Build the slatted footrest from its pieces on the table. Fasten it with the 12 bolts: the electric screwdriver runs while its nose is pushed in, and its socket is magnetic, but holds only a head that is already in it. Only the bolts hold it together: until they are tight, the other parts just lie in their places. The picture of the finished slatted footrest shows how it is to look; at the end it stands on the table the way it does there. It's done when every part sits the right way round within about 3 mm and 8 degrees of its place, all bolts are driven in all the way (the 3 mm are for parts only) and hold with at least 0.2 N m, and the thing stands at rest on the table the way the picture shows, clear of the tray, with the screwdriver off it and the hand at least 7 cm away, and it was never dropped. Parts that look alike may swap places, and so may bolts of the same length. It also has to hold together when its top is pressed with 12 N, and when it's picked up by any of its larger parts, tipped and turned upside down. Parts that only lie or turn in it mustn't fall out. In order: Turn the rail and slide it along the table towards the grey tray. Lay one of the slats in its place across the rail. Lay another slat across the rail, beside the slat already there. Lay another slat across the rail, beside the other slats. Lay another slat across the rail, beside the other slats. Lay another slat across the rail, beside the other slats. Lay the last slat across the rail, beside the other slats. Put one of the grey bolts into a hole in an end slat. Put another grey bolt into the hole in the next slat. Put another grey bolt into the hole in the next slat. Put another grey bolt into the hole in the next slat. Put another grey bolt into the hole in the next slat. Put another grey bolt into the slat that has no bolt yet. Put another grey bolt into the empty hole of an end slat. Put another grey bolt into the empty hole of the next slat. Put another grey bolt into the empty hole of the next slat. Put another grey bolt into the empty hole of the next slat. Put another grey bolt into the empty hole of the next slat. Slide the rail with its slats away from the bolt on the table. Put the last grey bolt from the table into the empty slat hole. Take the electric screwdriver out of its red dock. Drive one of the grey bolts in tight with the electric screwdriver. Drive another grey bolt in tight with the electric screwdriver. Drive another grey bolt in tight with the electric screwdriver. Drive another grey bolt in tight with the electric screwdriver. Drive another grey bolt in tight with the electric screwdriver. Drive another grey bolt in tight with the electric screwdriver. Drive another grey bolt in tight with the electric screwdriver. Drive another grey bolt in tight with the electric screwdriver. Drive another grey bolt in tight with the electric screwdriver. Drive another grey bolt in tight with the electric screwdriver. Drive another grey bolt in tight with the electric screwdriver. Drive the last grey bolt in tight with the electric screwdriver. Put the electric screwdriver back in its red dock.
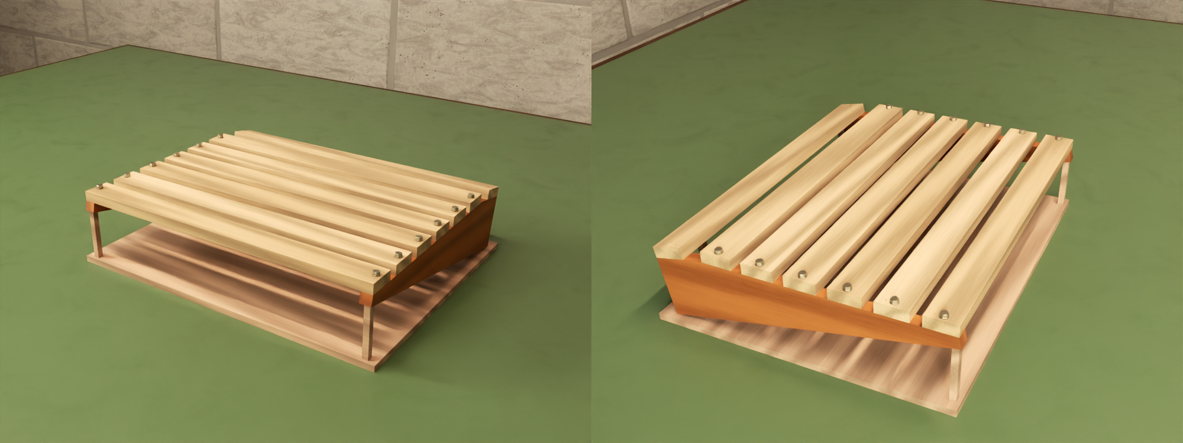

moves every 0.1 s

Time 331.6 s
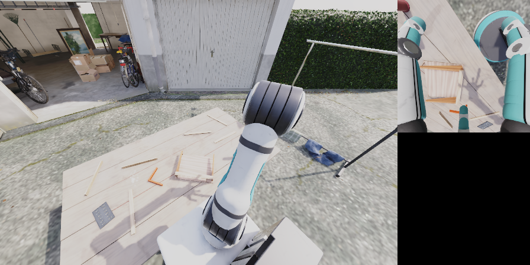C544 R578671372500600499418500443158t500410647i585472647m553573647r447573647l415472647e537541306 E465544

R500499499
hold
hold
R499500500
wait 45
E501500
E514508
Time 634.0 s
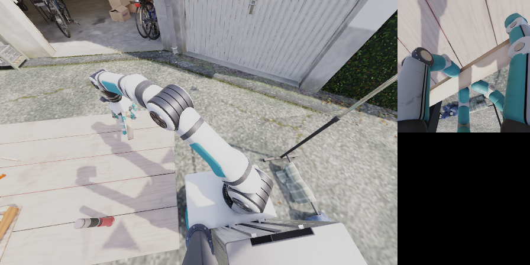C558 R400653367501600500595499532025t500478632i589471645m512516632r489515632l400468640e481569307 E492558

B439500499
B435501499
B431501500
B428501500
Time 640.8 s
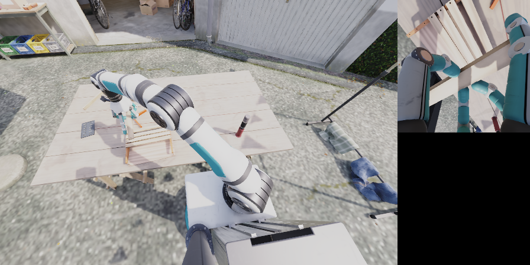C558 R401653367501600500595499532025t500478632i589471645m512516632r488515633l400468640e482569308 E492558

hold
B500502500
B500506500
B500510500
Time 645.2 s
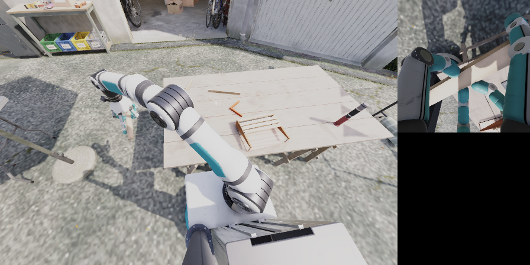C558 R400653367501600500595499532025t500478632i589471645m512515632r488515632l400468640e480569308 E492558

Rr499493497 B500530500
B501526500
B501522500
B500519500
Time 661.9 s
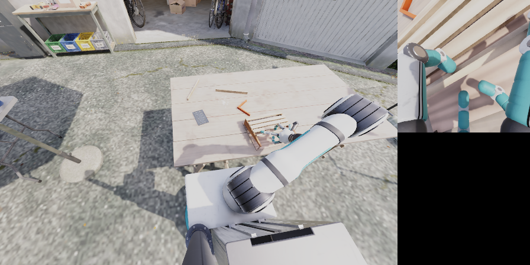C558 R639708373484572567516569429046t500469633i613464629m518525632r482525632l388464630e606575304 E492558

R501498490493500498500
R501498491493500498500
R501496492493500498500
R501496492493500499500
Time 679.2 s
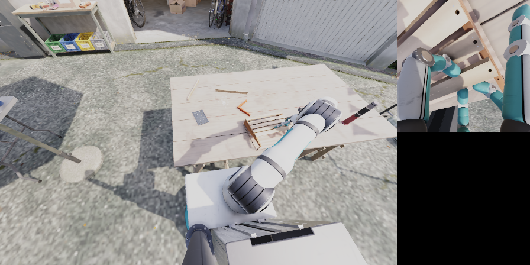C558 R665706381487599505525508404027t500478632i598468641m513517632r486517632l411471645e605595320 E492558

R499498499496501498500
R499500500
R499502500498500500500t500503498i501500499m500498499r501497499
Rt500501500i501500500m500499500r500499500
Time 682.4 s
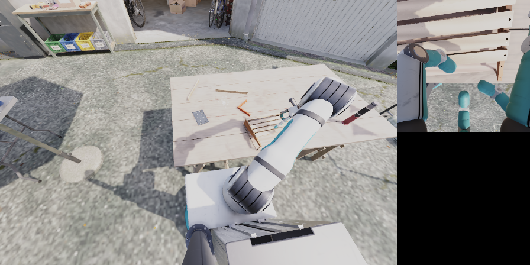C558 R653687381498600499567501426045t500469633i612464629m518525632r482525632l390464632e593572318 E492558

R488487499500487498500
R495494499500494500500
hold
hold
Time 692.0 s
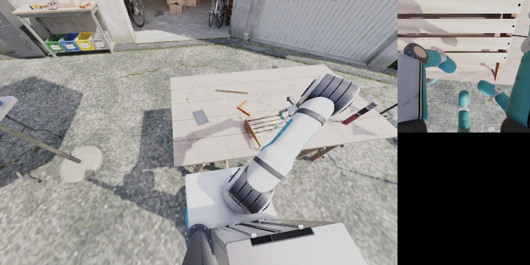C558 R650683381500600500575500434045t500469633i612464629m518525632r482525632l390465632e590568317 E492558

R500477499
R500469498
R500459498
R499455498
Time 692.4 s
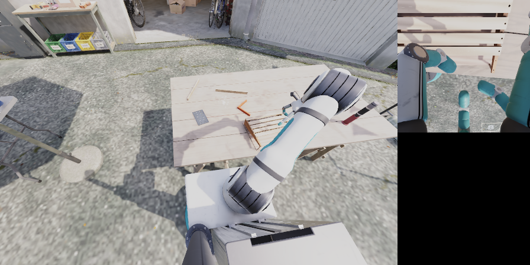C558 R650673381500600500575500434045t500469633i612464629m518525632r482525632l390465632e588562314 E492558

R499457498
R499465498
R499474499
R499483500
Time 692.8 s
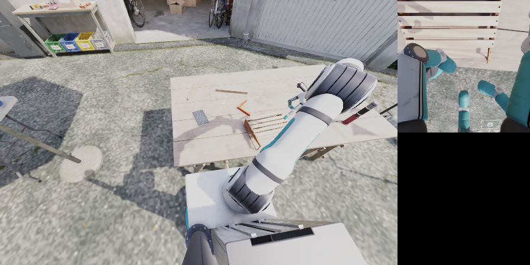C558 R650657380500600500575500434045t500469633i612464629m518525632r482525632l390465632e585557311 E492558

R499491500
hold
hold
hold
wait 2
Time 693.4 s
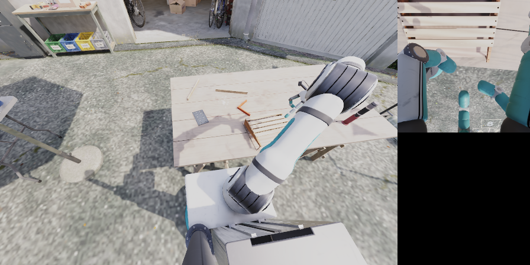C558 R650654381499600500575500434045t500469633i612464629m518525632r482525632l390465632e584557311 E492558

B500496500
B501490500
B501482500
B501475500
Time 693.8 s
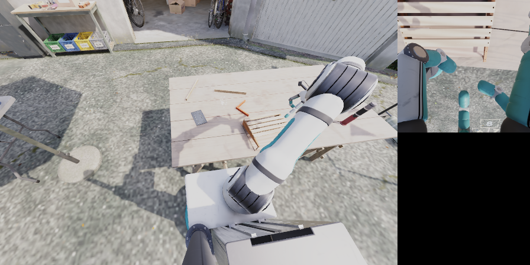C558 R651654381500600500575500434045t500469633i612464629m518525632r482525632l390465632e584557311 E492558

B502468500
B503462500
B503456500
B503450500
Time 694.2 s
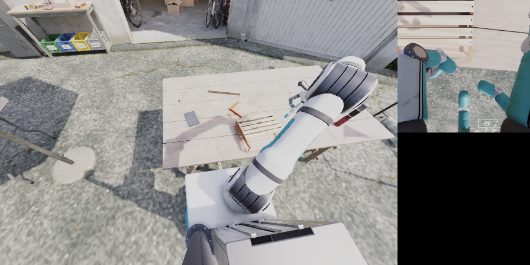C558 R651654381500600500575500434045t500469633i612464629m518525632r482525632l390465632e582557311 E492558

B503445500
R501499499 B503441500
B503438499
B504434499
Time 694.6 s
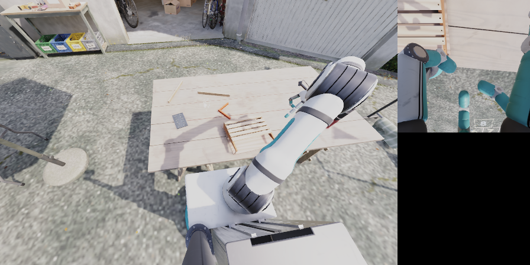C558 R650654381500600500575500434045t500469633i612464629m518525632r482525632l390465632e581557311 E492558

B504432500
B504430500
B504429500
B504428500
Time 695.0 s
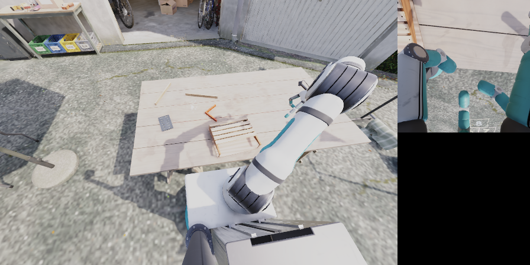C558 R650654381500600500575500434045t500469633i612464629m518525632r482525632l390465632e581557310 E492558

B504428500
B504430500
B504432500
B504434499
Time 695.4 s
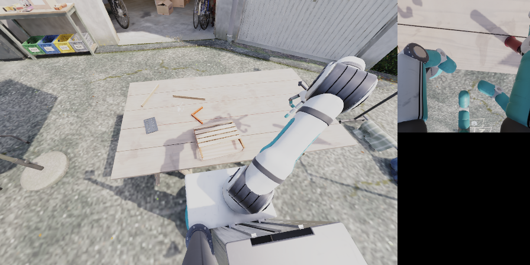C558 R650654381499600500575500434045t500469633i612464629m518525632r482525632l390465632e581557310 E492558

B504437499
B504441500
B503446500
B503451500
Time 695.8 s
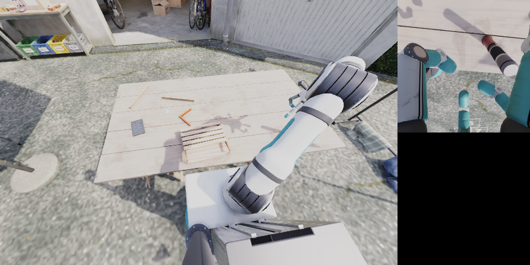C558 R650654381499600500575500434045t500469633i612464629m518525632r482525632l390465632e581557310 E492558

B503457500
B502462500
B501469500
B501475500
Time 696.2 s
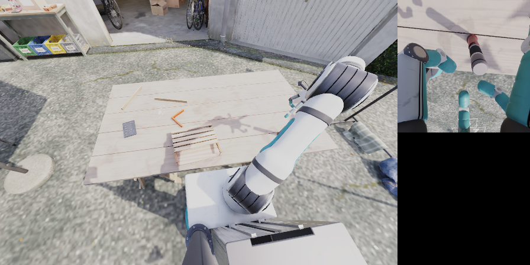C558 R650654381499600500575500434045t500469633i612464629m518525632r482525632l390465632e582557311 E492558

B501483500
B501490500
B502496500
B506499500
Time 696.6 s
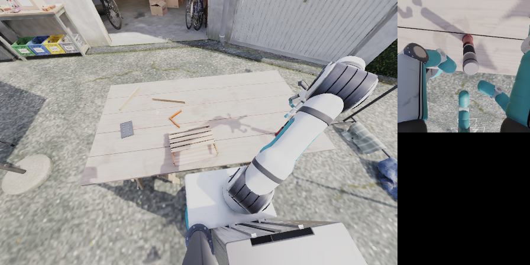C558 R650654381499600500575500434045t500469633i612464629m518525632r482525632l390465632e584556311 E492558

B513500500
B522500500
B531500500
B539500500
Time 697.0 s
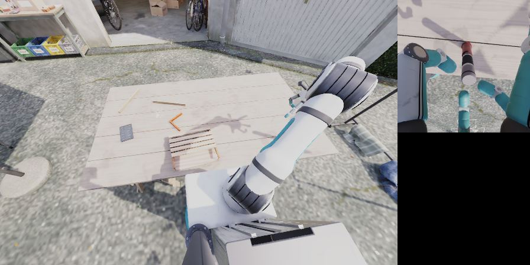C558 R650654381499600500575500434045t500469633i612464629m518525632r482525632l390465632e585557310 E492558

B544499500
B548499501
B551500501
B553500500
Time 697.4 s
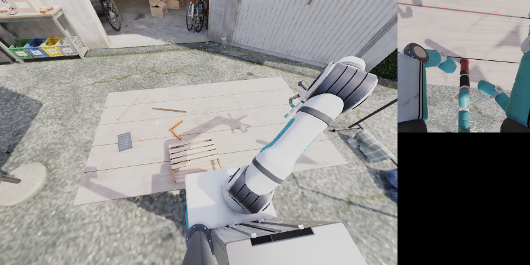C558 R650654381499600500575500434045t500469633i612464629m518525632r482525632l390465632e585557309 E492558

B552500500
B550499501
B547499501
B543500500
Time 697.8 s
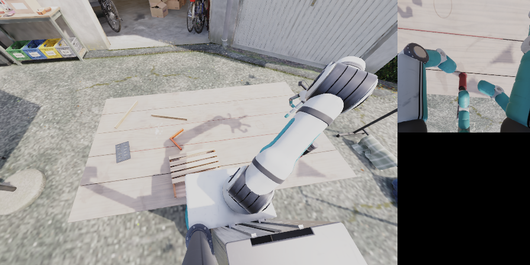C558 R650654380499600500575500434045t500469633i612464629m518525632r482525632l390465632e585557308 E492558

B537500500
B530500500
B522500500
B513500500
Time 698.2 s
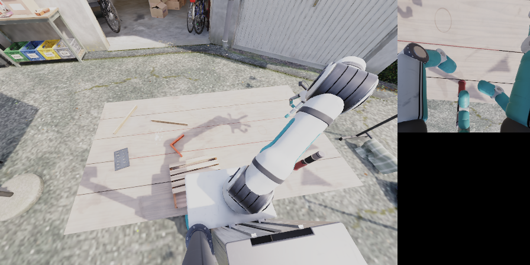C558 R650654380499600499575500434045t500469633i612464629m518525632r482525632l390465632e585557309 E492558

hold
hold
hold
hold
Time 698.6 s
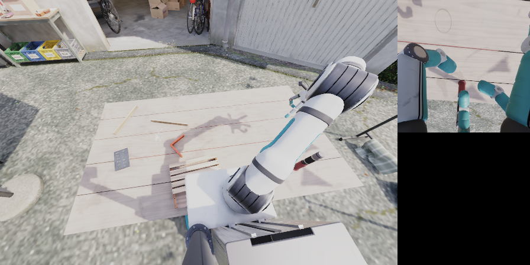C558 R650654381499600500575500434045t500469633i612464629m518525632r482525632l390465632e584557311 E492558

hold
hold
hold
hold
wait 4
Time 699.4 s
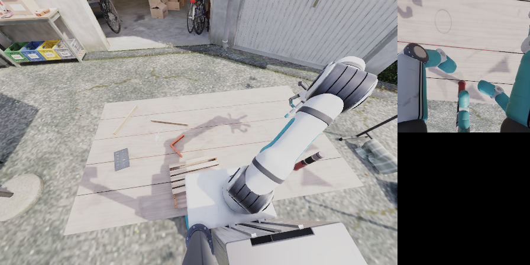C558 R650654381499600500575500434045t500469633i612464629m518525632r482525632l390465632e585557311 E492558

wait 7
R497499499
R492500499500498500500
R484501500500496501500
R473504502501493501500
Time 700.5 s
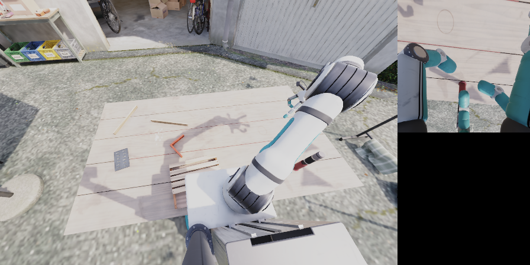C558 R647655381499600499577501436045t500469633i612464629m518525632r482525632l390465632e583556311 E492558

R463506503501490501500
R454507504501488502500
R449508506501486502500
R447510506501486502500
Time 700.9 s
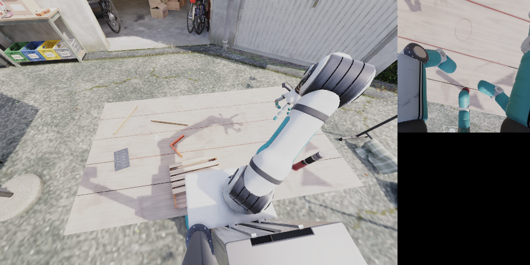C558 R629658384497600500587503451045t500469633i612464629m518525632r482525632l390465632e576551311 E492558

R447511505501486503500
R447511503501486503500
R447510502501486503500
R446508502501486503500
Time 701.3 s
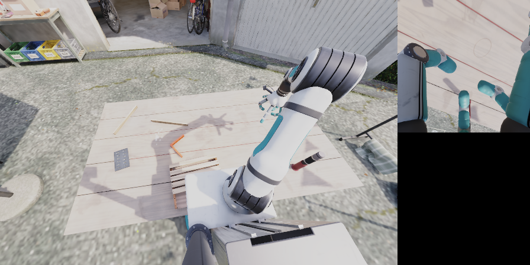C558 R607663386493600501595507470045t500469633i612464629m518525632r482525632l390465632e567547311 E492558

R446509503502486502500
R448509505502486502500
R449510505502486503500
R450510504502486503500
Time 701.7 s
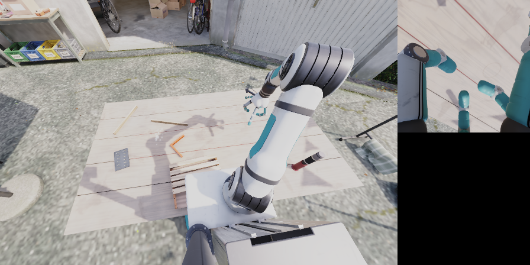C558 R585668388490600501599510490045t500469633i612464629m518525632r482525632l390465632e560545311 E492558

R450510503502486503500
R449510504502486503500
R447510504502486503500
R448510504503486502500
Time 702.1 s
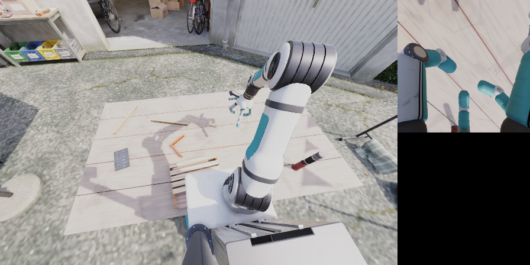C558 R562672391486599501598513512045t500469633i612464629m518525632r482525632l390465632e552545314 E492558

R448511503503486502500
R449510503503486503500
R449510504503486503500
R449509504503486503500
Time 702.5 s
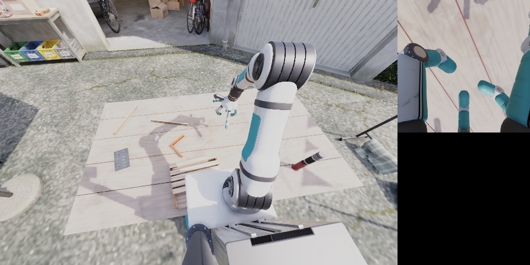C558 R540677393483599502593515532045t500469633i612464629m518525632r482525632l390465632e545546317 E492558

R449509504503486502500
R449509504503486502500
R449510504504486503500
R448510505504486503500
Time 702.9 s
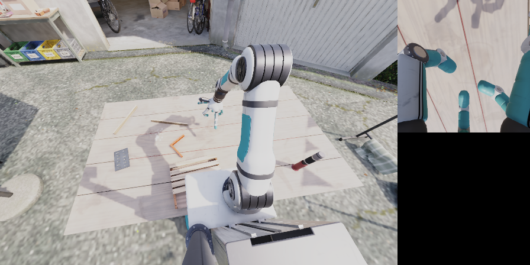C558 R518681395480598503584516552045t500469633i612464629m518525632r482525632l390465632e536549320 E492558

R448510505504486503500
R447510505504486502500
R448510505504487502500
R448510505504487503500
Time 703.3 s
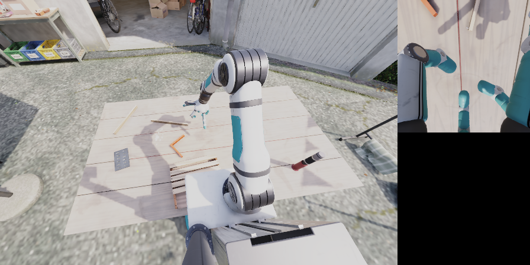C558 R498686398478597503573514567045t500469633i612464629m518525632r482525632l390465632e526554324 E492558

R449510504504486503500
R450510503504486502500
R450510503504486502500
R449510504505487503500
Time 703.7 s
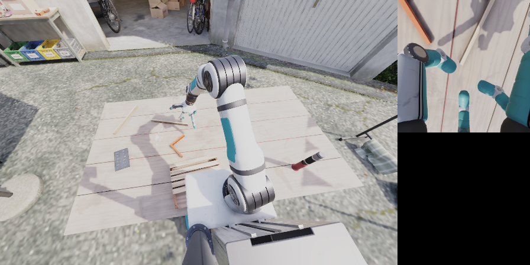C558 R473691400474596504555512582045t500469633i612464629m518525632r482525632l390465632e516561328 E492558

R449510504505487503500
R449509505505486502500
R450508505505486502500
R450508505505487503500
